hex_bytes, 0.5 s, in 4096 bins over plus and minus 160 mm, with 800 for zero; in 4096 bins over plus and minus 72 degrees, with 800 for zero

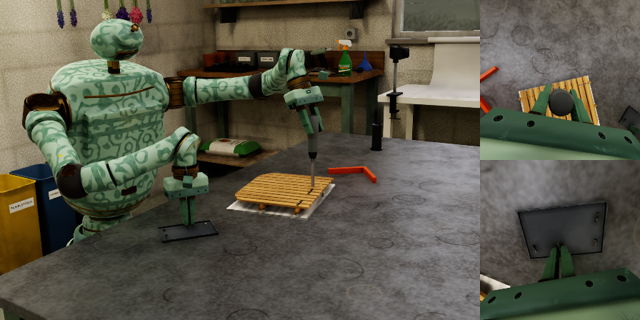R -160 531 1350, 0 100 0, -92 0 -39, 6. L 203 334 1526, 28 91 -32, -75 0 -66, 34. Base. Camera 1314, -1 26 96, 100 4 0

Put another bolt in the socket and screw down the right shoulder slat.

8047F785E7FF80A800EA98018057FC800800800C80800800800
